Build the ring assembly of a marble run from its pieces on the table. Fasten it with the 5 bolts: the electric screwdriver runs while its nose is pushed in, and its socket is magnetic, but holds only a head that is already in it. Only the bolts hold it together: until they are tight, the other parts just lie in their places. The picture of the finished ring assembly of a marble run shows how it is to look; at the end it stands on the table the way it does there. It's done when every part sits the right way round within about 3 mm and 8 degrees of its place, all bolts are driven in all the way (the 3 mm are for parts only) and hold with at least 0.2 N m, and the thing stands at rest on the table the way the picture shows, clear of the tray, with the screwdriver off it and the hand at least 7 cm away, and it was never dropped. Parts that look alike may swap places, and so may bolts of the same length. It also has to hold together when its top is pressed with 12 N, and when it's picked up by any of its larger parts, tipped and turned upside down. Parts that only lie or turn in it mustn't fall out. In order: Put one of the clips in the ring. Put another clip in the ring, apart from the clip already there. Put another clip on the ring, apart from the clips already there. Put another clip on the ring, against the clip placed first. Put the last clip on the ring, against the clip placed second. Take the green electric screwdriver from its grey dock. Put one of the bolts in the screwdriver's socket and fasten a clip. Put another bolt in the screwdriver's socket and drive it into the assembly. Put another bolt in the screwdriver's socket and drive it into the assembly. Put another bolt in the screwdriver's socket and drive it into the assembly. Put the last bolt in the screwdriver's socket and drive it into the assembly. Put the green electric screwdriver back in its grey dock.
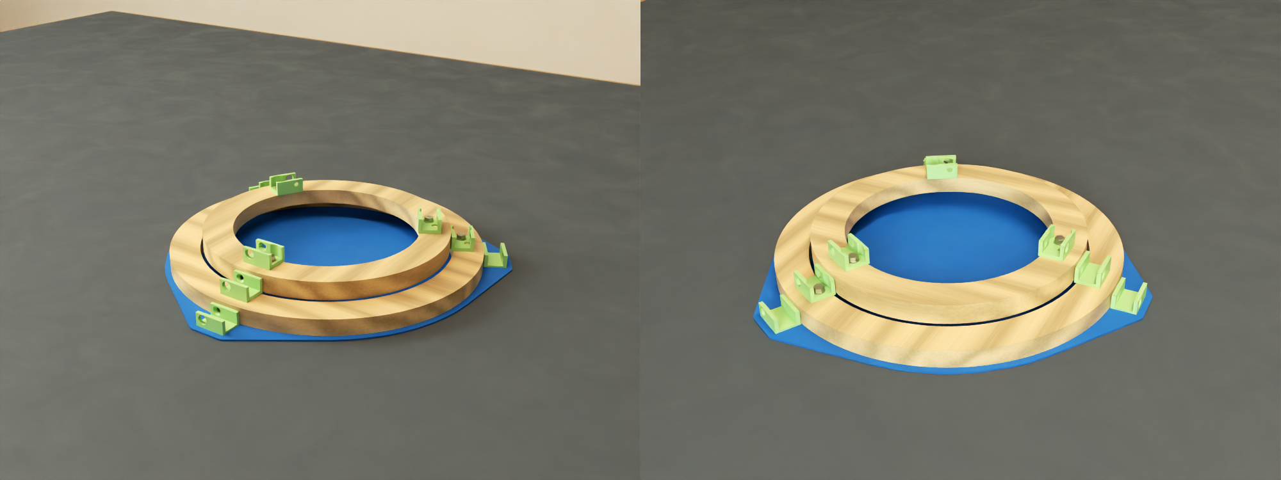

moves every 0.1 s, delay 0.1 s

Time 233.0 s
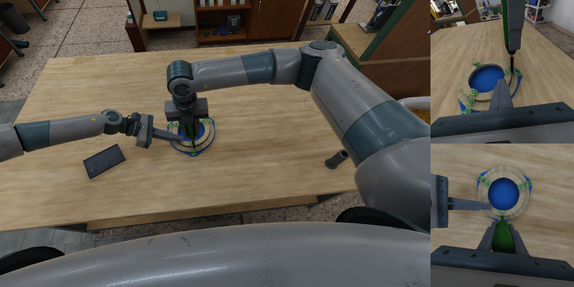C560 R479649346499600501599501512034e564575349 L465669354582557509511500401000e362587293

R501503499
hold
hold
hold
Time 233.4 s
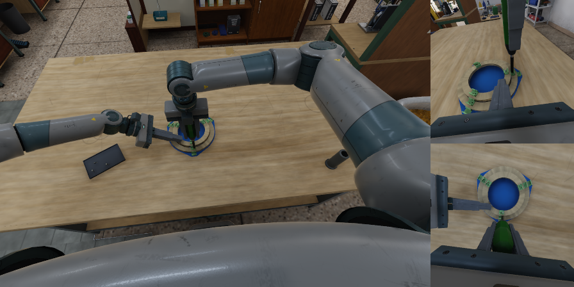C560 R479649346499600502599501512034e564575349 L465669354582557509511500401000e362587293

hold
hold
hold
hold
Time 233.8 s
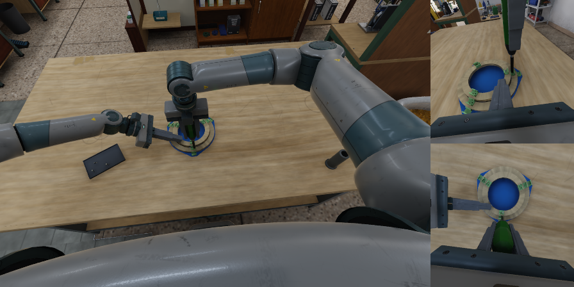C560 R479649346499600502599501512034e564575349 L465669354582557509511500401000e362587292

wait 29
R501501499
R501500499 L500501499
R501498499
R501495499
R501492499 L501501499500500501500
R502487499
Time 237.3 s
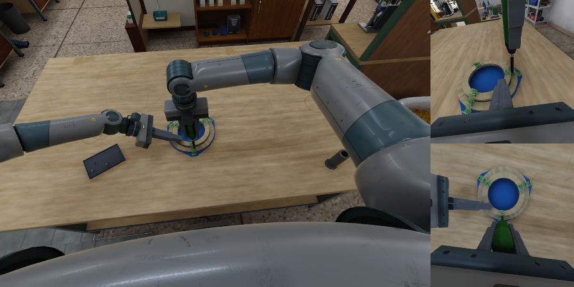C560 R479648345499600502599501512034e564575349 L465669354582557509511500401000e362587292

R501481500 L501501499
R501478500
R501479500
R501482500 L500499499
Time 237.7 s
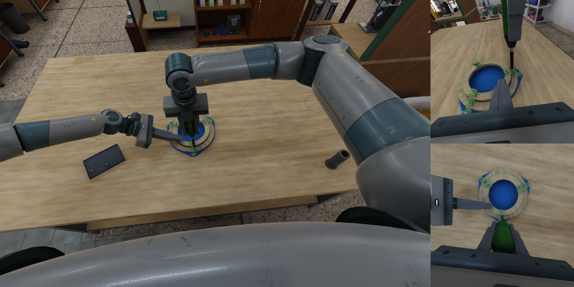C560 R479642346499600502599501512034e564571350 L465669354582557509511500401000e362587292

R501485500 L499496498
R501489499 L495491498
L490484498
L483480498499499500514
